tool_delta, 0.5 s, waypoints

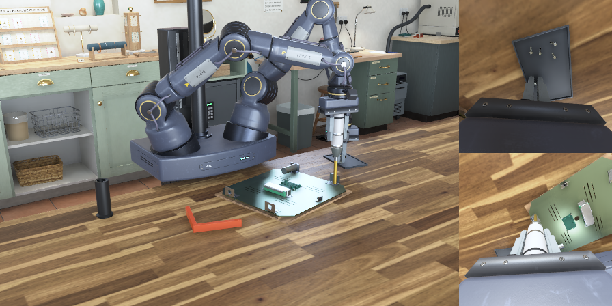R 320 435 1496, 0 100 0, -95 0 -31, 35. L 392 597 1752, -1 100 0, 100 1 2, 6. Base. Camera 614, -1 31 95, 100 2 0

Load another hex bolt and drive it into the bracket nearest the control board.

R500500500500500500465 L500507499500500500494 B500500500
